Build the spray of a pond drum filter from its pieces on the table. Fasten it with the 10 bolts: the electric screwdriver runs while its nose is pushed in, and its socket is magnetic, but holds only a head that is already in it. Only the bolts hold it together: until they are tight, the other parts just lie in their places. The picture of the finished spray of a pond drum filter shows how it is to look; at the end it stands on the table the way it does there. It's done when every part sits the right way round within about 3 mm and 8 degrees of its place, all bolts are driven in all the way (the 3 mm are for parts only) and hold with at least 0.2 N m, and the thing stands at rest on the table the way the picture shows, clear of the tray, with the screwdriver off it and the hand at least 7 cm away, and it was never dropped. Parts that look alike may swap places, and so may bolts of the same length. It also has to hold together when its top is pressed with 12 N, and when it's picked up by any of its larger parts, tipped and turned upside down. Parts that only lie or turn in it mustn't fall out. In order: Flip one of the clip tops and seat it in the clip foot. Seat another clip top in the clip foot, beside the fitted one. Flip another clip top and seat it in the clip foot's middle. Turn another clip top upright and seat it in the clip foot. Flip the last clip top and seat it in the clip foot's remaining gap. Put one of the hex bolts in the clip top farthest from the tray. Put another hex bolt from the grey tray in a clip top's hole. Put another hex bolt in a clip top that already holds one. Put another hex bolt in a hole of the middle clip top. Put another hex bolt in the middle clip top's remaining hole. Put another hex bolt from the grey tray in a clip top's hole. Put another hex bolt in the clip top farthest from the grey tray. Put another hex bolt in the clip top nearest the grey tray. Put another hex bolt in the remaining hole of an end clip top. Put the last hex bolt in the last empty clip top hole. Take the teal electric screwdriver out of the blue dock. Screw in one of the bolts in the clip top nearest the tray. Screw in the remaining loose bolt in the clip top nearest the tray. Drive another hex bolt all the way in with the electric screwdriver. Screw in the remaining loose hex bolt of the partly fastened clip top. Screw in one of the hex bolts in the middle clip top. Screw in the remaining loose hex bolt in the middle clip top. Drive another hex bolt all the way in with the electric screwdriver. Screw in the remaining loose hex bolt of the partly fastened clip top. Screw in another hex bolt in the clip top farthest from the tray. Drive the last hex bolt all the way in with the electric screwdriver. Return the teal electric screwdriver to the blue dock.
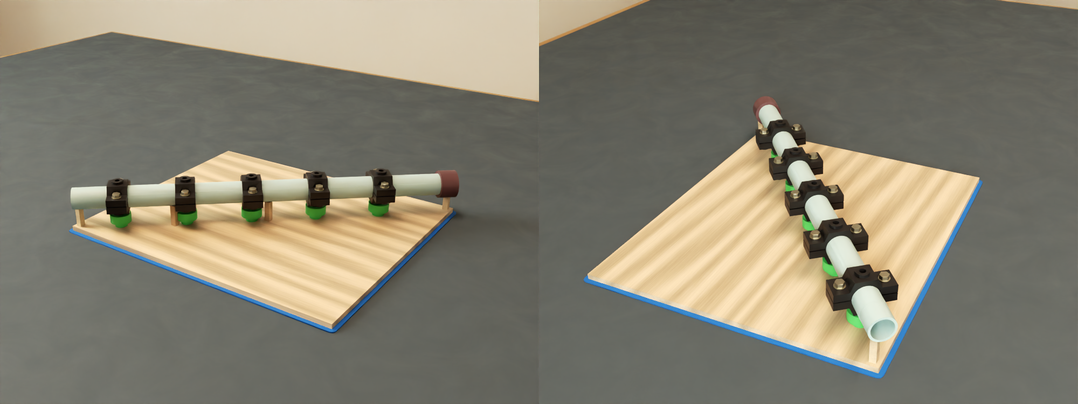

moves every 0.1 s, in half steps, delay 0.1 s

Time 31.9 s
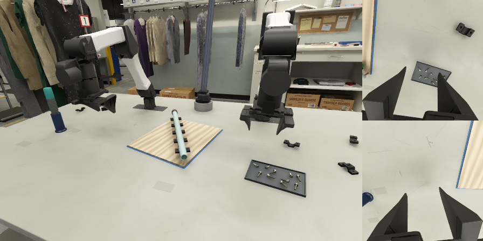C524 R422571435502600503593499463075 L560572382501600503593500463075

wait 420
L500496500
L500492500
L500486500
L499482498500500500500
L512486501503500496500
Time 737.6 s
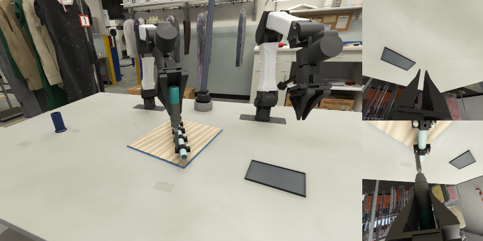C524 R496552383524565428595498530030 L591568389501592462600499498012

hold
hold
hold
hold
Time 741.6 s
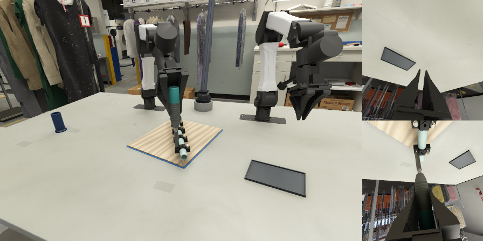C524 R496552383524565428595498530030 L591568389501592462600498498012

hold
hold
R506458489
R507458490
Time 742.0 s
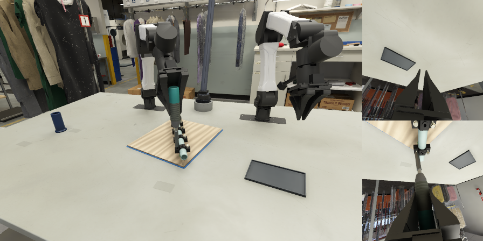C524 R496552383524565428595498530030 L591568389501592462600498498012

R507458490
R506460489
R506462489
R507462488
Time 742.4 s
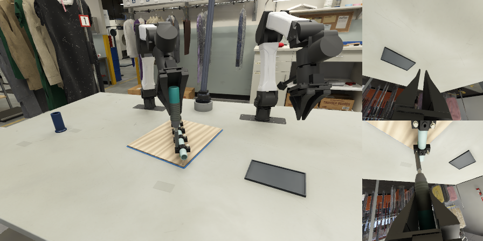C524 R496552384524565428595498530030 L591568389501592462600498498012

R507464486
R507464486
hold
hold
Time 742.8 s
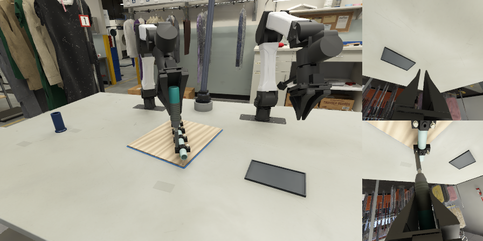C524 R496552383524565428595498530030 L591568389501592462600498498012

hold
hold
hold
hold
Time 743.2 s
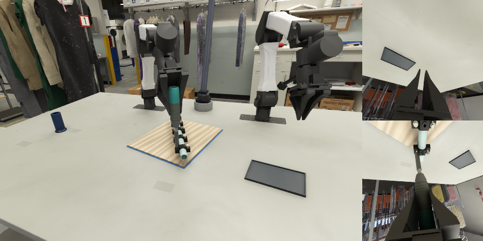C524 R496552384524565428595498530030 L591568389501592462600498498012

hold
hold
hold
hold
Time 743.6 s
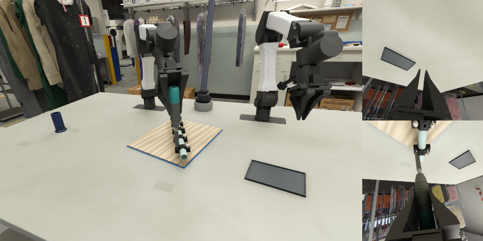C524 R496552384524565428595498530030 L591568389501592462600498498012

hold
hold
hold
hold
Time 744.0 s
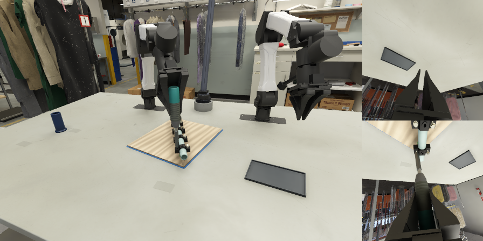C524 R496552384524565428595498530030 L591568389501592462600498498012

hold
hold
hold
hold
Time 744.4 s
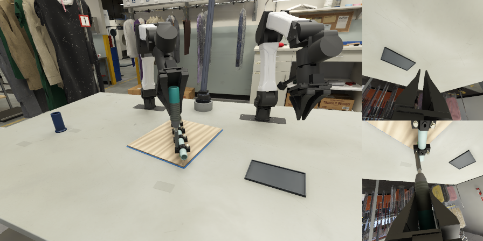C524 R496552384524565428595498530030 L591568389501592462600498498012

hold
hold
hold
hold
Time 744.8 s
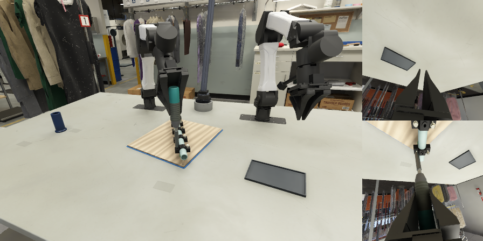C524 R496552384524565428595498530030 L591568389501592462600498498012

hold
hold
R507462486
R507458486
